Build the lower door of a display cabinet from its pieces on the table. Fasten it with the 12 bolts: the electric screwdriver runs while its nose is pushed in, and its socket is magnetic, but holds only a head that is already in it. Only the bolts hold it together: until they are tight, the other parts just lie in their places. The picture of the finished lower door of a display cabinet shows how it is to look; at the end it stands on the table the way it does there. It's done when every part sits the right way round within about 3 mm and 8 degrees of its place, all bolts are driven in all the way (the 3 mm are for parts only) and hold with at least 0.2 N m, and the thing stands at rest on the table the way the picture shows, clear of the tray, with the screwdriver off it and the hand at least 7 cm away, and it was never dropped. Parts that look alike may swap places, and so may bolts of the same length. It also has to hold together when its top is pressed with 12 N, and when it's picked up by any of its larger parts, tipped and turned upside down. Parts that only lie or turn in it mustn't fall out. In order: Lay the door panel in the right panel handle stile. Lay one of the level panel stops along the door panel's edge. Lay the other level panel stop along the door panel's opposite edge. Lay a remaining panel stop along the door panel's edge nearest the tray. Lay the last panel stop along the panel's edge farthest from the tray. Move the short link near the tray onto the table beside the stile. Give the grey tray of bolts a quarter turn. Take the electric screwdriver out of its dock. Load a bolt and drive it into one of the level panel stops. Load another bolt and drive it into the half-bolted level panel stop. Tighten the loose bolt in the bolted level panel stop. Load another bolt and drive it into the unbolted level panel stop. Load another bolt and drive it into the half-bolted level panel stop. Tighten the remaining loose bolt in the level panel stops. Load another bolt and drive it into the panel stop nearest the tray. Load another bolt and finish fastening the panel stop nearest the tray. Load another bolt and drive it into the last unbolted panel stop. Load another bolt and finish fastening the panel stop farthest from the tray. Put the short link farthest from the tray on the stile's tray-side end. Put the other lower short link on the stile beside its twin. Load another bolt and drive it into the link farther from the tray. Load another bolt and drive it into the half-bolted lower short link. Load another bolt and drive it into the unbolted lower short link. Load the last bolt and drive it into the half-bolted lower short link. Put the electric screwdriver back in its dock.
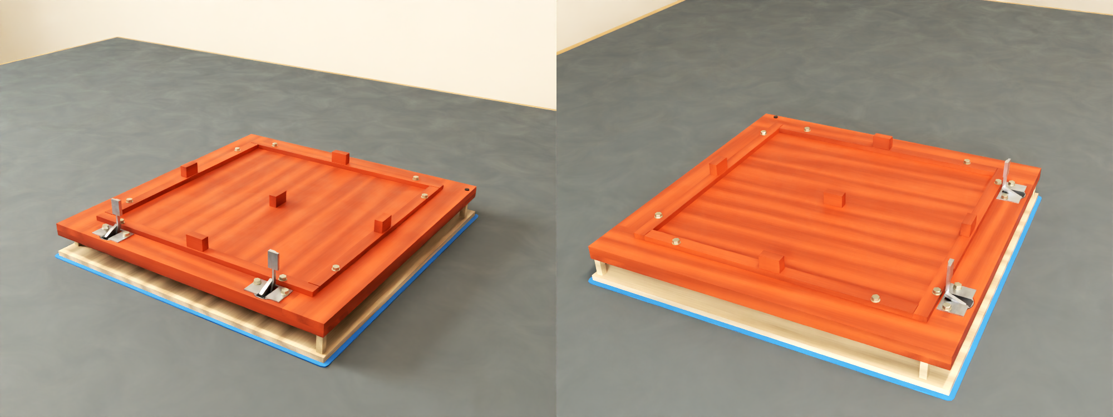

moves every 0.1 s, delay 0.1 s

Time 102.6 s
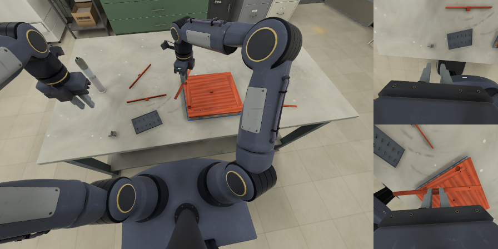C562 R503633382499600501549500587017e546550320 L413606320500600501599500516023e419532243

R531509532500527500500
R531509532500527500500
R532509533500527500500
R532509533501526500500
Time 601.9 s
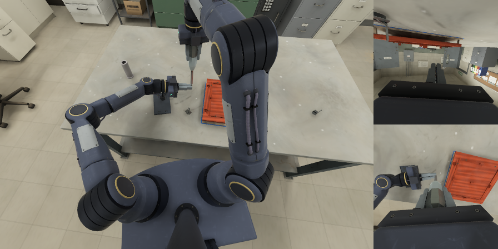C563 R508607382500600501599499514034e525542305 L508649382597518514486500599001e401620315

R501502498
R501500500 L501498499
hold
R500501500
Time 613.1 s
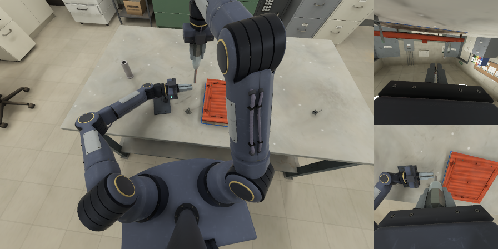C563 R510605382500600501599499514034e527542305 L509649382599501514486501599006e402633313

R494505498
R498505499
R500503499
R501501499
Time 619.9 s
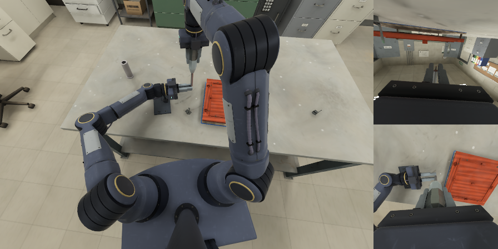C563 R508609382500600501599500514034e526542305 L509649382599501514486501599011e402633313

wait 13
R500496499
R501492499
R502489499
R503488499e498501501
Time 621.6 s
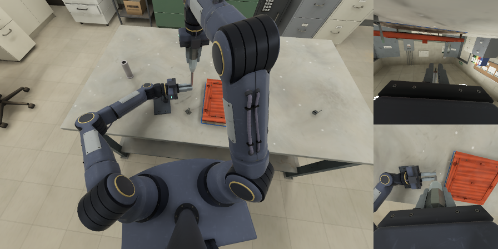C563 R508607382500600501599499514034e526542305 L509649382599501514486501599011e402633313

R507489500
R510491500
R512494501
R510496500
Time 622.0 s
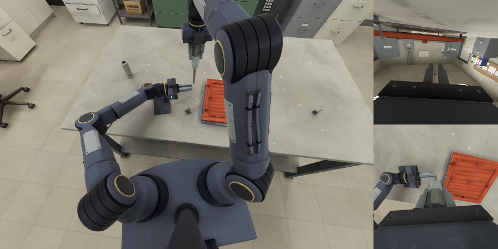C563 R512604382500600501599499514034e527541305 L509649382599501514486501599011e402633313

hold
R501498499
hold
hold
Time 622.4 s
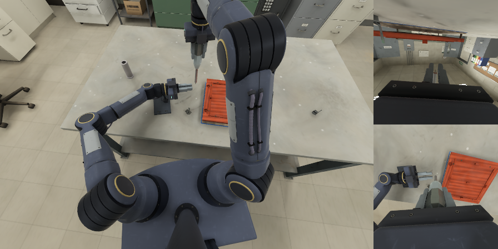C563 R513604383500600501599499514034e528541305 L509649382599501514486501599011e402633313

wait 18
R504498499 L498499499501500500500
R514499500 L490500498503500502500
R526500501 L485501497507500505500
R538500501 L487503497516501511500
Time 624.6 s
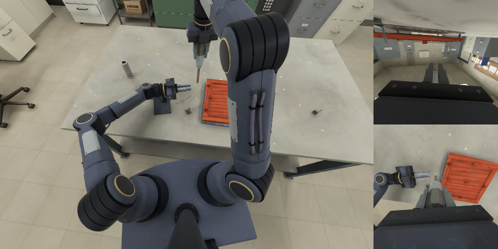C563 R519604383500600501599499514034e531540305 L505649381599504514486495599011e400631312

R547500501 L491504498523503516500
R552501502 L491504499527504519500e495479501
R552501503 L491504499527506519500
R553501503 L490504499527508519500
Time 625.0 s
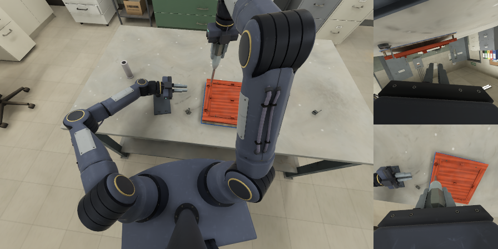C563 R540606385500600501599500514034e540539306 L501652381596524514498457590011e397623312

R553501502e517505507 L491505498527509520500
R552501502 L491505499527511520500
R552501502 L490504499526513519500
R552500502 L490504499524514519500
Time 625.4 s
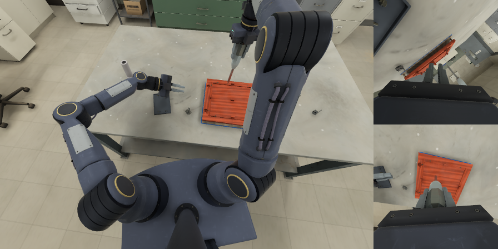C563 R563607386500600501599500514034e548541308 L496654381588546512528428564011e397611313

R551500502 L489504499523515519500
R552501502 L489504499523517519500
R551502502 L489504498522519518500e507485503
R549501502 L489504498521520518500
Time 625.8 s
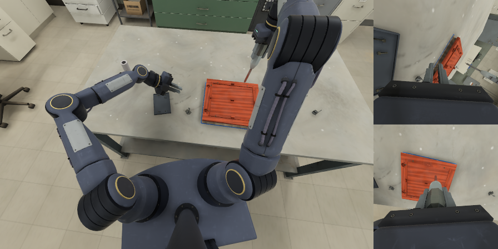C563 R585608387500600501599500514034e557545313 L492656381576564511560425526011e399602314

R545503502 L488504499520521518503
R531509501e512510513 L488503498518522518500
R515515500 L488503498516523518500e511488505
R505517499 L487503499516525518496
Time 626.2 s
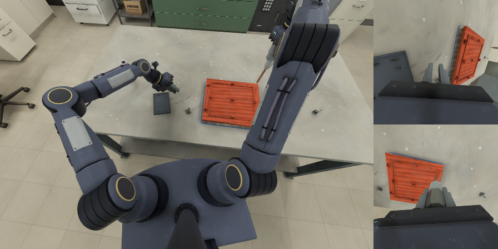C563 R600614388501600501599499514034e563550318 L486658380557582508581446477014e403595316

R501514499 L487504499514525517500
R500506499 L487502498513526517500
L488502498511527517506
L487502498510528517500
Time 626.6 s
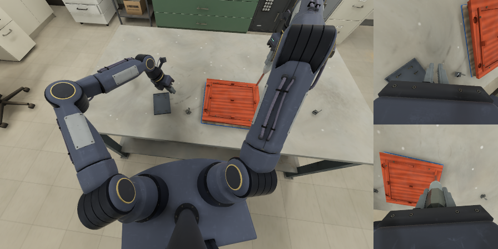C563 R600617388501600501599499514034e563551319 L481660380540592506576471442010e408591318

L487502498508528517500e515496507
L487502499506529516500
L488502499504529516500
L487502498503530516500
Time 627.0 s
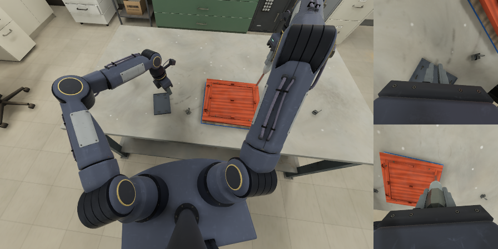C563 R600617388501600501599499514034e563551318 L475661380515599502543495410010e415589320

L488502498502528515500
L491505499500521511500
L494510498499513507500
L497515498500506503500
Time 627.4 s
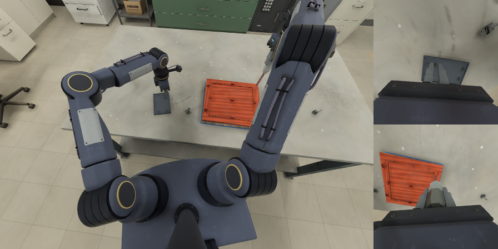C563 R600617388501600501599499514034e563551318 L471664380501600500517499402010e420588322

L499514499e500511503
L499508499500500500500
L499502499500500500500
hold
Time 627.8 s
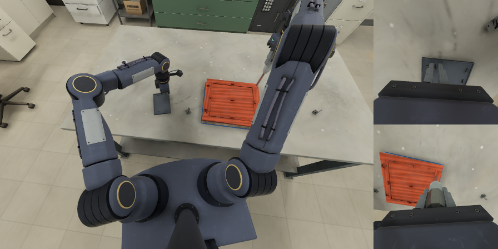C563 R600617388501600501599499514034e563551318 L471668380500600500516500401010e420591323

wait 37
R499500498 L499501499500501500500
R499505496 L500506498500504500500
R499508494 L500510498500505500500
R499507495 L499510499
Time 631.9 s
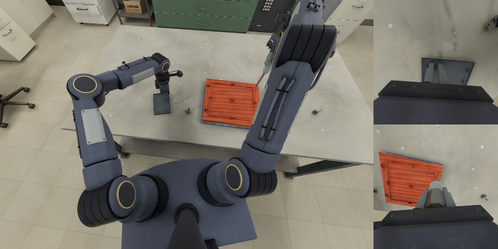C563 R600619388501600501599499514034e563550318 L471670380500600500512499401010e420592323

R499505497 L499507500501501500490
R499503499
R499501499
R499500499
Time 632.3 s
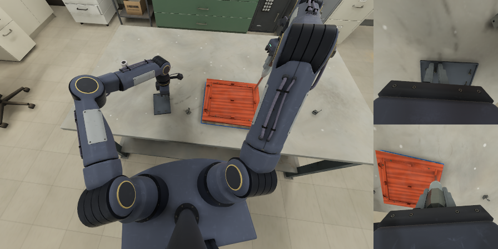C563 R600622387501600501599499514034e563551318 L471672380500600500510500401008e420593324

hold
R499498501 L499501499500500500500
R498498501
R497498499
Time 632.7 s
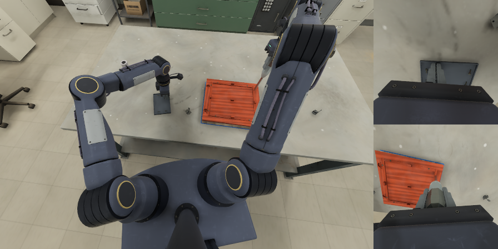C563 R600622388501600501599499514034e563551319 L471672380501600500510500401001e420593323

R497498497
R499498496
hold
R501498498
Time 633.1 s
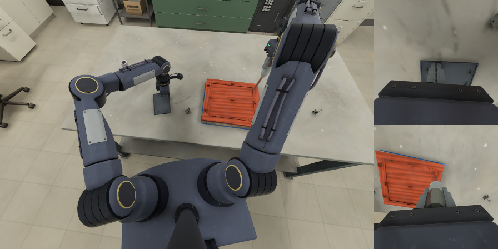C563 R600622387501600501599499514034e562550318 L471672380501600500510500401001e420593323

R502498499
R501498500
R500498501
R498498500
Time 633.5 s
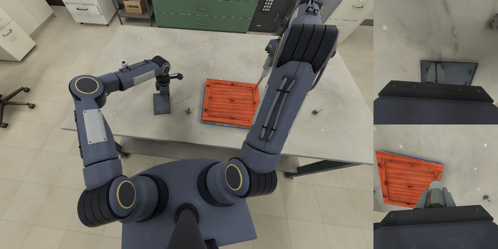C563 R600622387500600501599500514034e563551319 L471672380501600500510500401001e420593323

hold
R498498498
R498499497
R499499498
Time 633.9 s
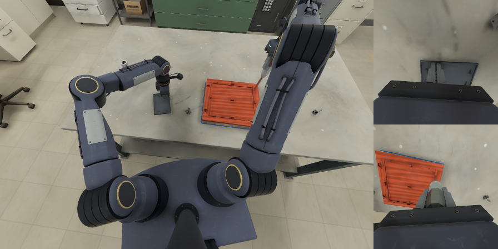C563 R600622387501600501599499514034e562550318 L471672380501600500510500401001e420593323

R500499499
hold
hold
hold
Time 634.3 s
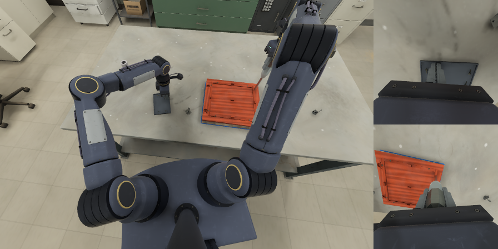C563 R600623387501600501599499514034e563551318 L471672380501600500510500401001e420593323

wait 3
R499498499
R499499499
R499500499
R499500499
hold
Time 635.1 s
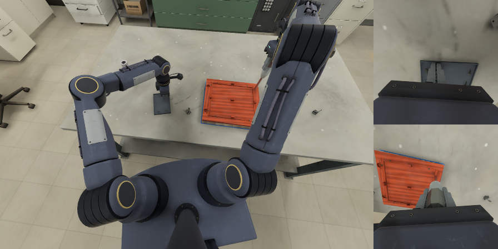C563 R600624387501600501599499514034e563551318 L471672380501600500510500401001e420593323

R499499499
hold
hold
hold
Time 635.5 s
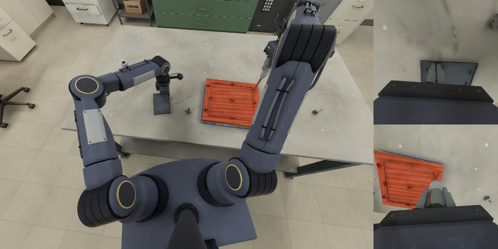C563 R600624387500600501599499514034e563551318 L471672380501600500510500401001e420593323

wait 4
L499497499
R500499499 L499487499
R500500498 L501476499500498499500
R500502498 L504472499500493497500
R499503499 L506477500500485493500e494494496
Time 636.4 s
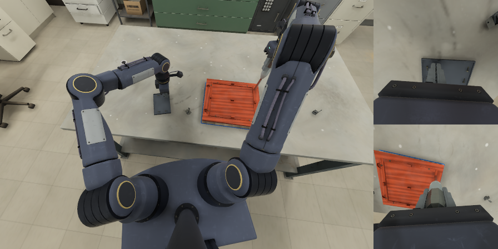C563 R600624387500600501599500514034e563551318 L472665380502600500513500401001e420588322

R499503500 L509487500500477490500
R499503500 L511494500499472487500
R500503499 L514496499497470486500
R501503498 L513497500496470486500e487507497
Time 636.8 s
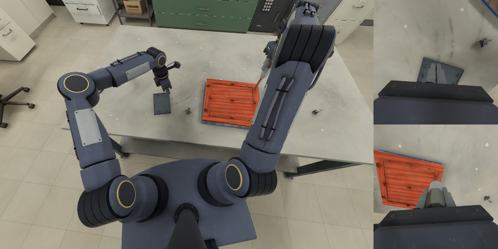C563 R600624387501600501599499514034e563551319 L477660380519598503552492415001e415588320

R500503498 L513497500495471486500
R499503498 L512497500493471485500
L513496499491471484500
R499502499 L513496499490471484500
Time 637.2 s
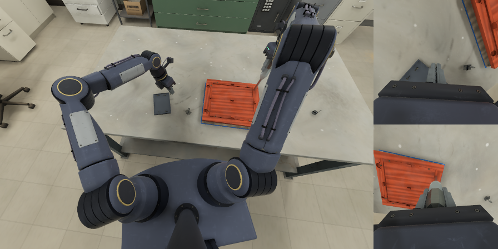C563 R600625387501600501599499514034e563551319 L482660381536593505577474442001e410591319

L513496500489472485500
R499503500 L513496500487473485500e491511497
R500503499 L512496500486475484500
R501503499 L512496500484475484500
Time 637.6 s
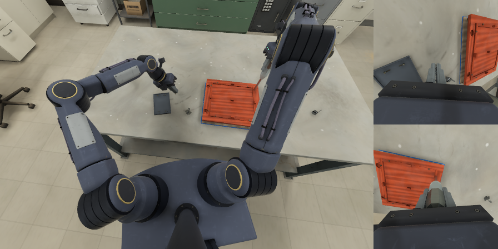C563 R600625387501600501599499514034e563551319 L488658381554584508584448483001e406594317

R501502498 L512495500483476484500
R500503498 L513495499482477484500
L512494499481478483500
R499503499 L512495499480479483500
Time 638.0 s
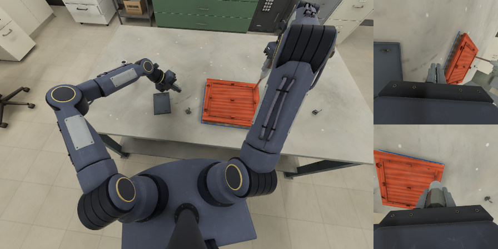C563 R600625387500600501599499514034e563551319 L494655381571569510563430533001e403598316

L512495500480480484500e494517499
L511494500479482484500
L511494500477483483500
R500503499 L511495500476484483500
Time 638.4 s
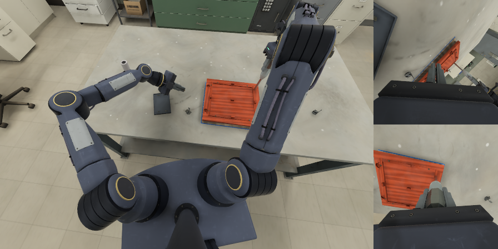C563 R600625387501600501599499514034e563551319 L499653381583554512532436570001e401605316

L511495499475485483500
R500503499 L511494499475486483500
L511494500474488482500
R500504499 L511495500475490483500e501525500
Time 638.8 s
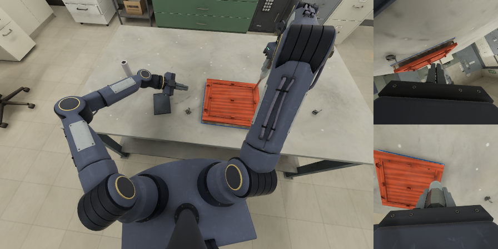C563 R600625387501600501599499514034e563551319 L503651381592538513504459591001e400612316

L510495500476492484500
L509495499479494486500
L506495500484495490500
L503497500490497494500
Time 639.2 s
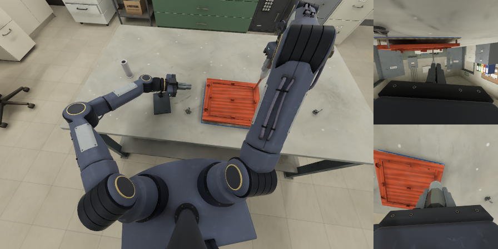C563 R600625387500600501599499514034e563551319 L508649382597521513488494599001e401619316

hold
L501499499499500499500
hold
hold
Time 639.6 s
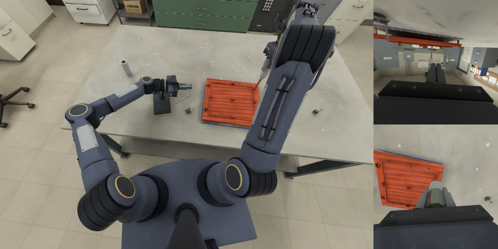C563 R600625387500600501599499514034e563551319 L508648382597518513486501599001e401620316

hold
hold
hold
hold
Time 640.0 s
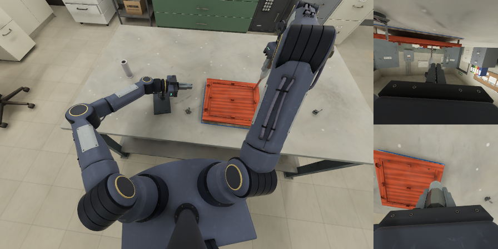C563 R600625387500600501599499514034e563551319 L508648382597518513486501599001e401620316

R500500499
R500499499
R500498498
R500498498
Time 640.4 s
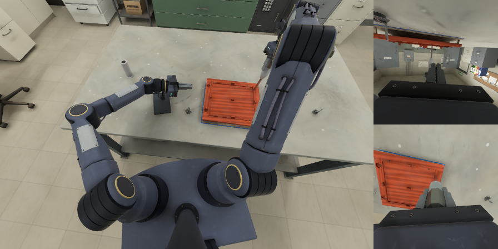C563 R600624387500600501599499514034e563551319 L508648382597518513486501599001e401620316

hold
hold
hold
hold
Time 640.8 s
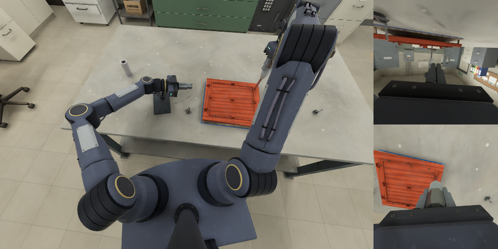C563 R600624387500600501599499514034e563551318 L508648382597518513486501599001e401620315

hold
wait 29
R499492499
R499482499
R499468498
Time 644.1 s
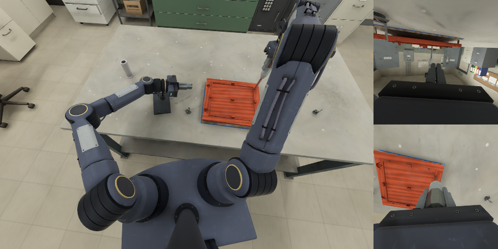C563 R600621387501600501599499514034e563550318 L508649382597519513486501599001e401620315

R498461498e499494498
R494460499
R487462499 L499500499
R474472497
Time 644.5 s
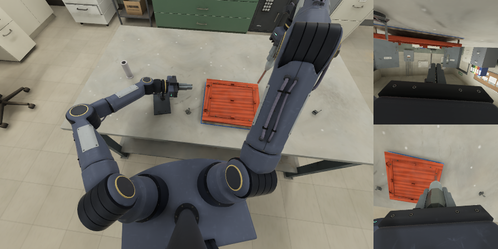C563 R597606387501600501599499514034e562548316 L508650382597519513486501599001e401621315

R461483496
R453492496
R450495497
R449496497
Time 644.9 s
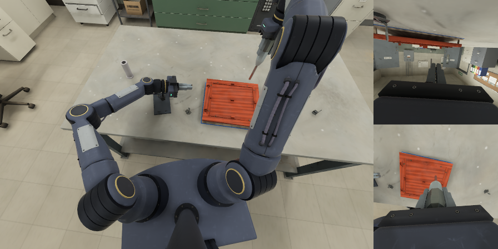C563 R578602386501600501599499514034e554542310 L508649382597518513486501599001e401621315

R449496496e478493492
R449496496
R448497496
R449497496
